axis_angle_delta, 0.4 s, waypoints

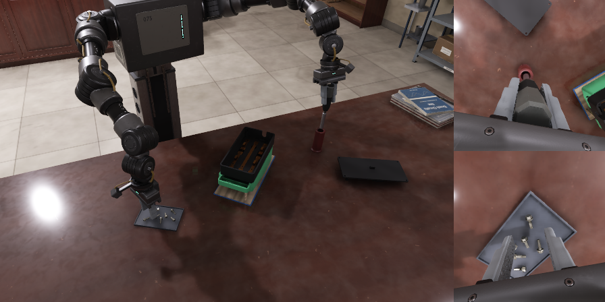R 661 -327 42, 0 0 -100, -98 -21 0, 42. L 677 415 247, 24 -4 -97, -13 -99 0, 29. Base. Camera 1432 -485 922, -66 39 -64, 51 86 0

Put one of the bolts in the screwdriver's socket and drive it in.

right position: -0.2 -0.5 -0.8; gripper: 1.0
left position: 0.0 0.0 0.1; rotation: -0.53 0.80 0.29 0.1; gripper: 0.0
base: 0.0 0.0 0.0
